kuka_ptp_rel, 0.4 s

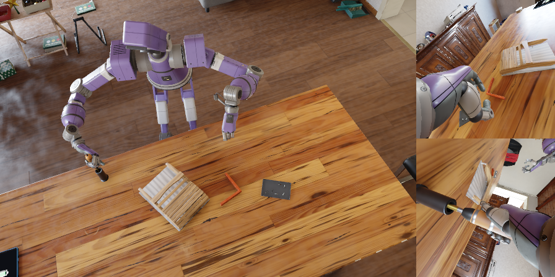R joints 25 62 4 93 117 -39 -139, 561 -402 945, 93 -9 -36, 7 100 -7, 0, tips 64 97 79, 21 46 88, 6 35 76, -11 35 70. L joints 59 64 -12 120 67 -85 19, 482 300 1023, 0 0 -100, -97 26 0, 13, tips 17 -27 106, 18 -67 108, 7 -44 74, -10 -40 66. Torso joints 419. Base. Camera 1366 233 2397, -54 -2 -84, 8 99 -7

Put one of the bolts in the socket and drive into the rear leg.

R: PTP_REL {A1 -0.33, A2 6.43, A3 3.01, A4 3.61, A5 1.02, A6 0.07, A7 7.27}
R: SET_index({index_x -0.1, index_y -0.9, index_z -0.6})
R: SET_middle({middle_x -0.1, middle_y -0.8, middle_z -1.0})
R: SET_ring({ring_x -0.8, ring_y -0.4, ring_z -1.0})
L: PTP_REL {A1 -0.05, A2 -0.02, A3 -0.01, A4 -0.01, A5 -0.03, A6 0.03, A7 -0.01}
L: GRIP(12.6)
